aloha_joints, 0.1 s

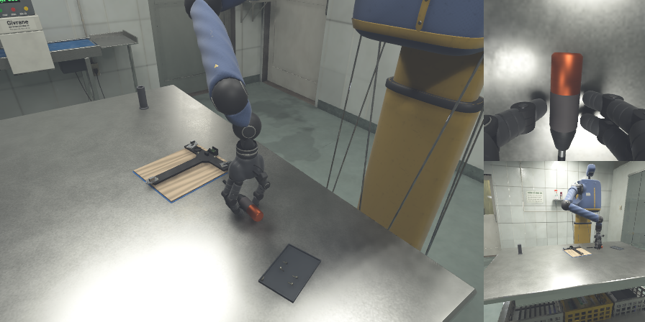R joints 61 30 -100 96 -67 -27 156, 615 -98 23, 0 1 -100, 100 -6 0, 42, tips 0 -33 176, 15 32 178, -15 31 177. Torso joints 942. Base. Camera 1064 524 669, -48 -69 -54, -82 57 0
[1.068, 0.528, -1.753, 1.684, -1.162, -0.478, 2.724, 0.28, 0.000, -0.033, 0.176, 0.015, 0.032, 0.178, -0.015, 0.031, 0.177, 0.942, 0.000, 0.000, 0.000]

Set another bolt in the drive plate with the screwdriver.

[1.068, 0.528, -1.752, 1.684, -1.162, -0.478, 2.724, 0.28, 0.000, -0.033, 0.176, 0.015, 0.032, 0.178, -0.015, 0.031, 0.177, 0.942, 0.000, 0.000, 0.000]
